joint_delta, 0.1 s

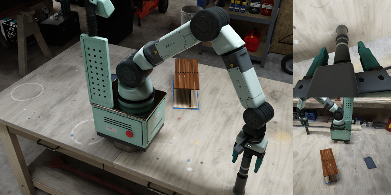R joints 89 44 -14 101 16 37 -104, -79 -518 155, 0 0 -100, -15 -99 0, 70. Camera -927 -554 1003, 72 37 -58, 45 -89 -1

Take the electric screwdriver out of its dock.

R500500500500500500500460
